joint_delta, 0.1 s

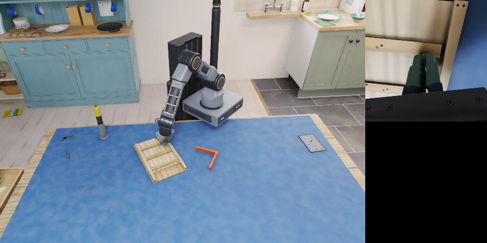R joints 88 40 110 -27 34 122, 28 -419 37, -26 2 -96, 11 99 0, 6. Torso joints 475. Base. Camera 910 -1187 1085, -54 58 -61, 74 67 -3

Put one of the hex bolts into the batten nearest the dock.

R500500501500500500515 B500500500
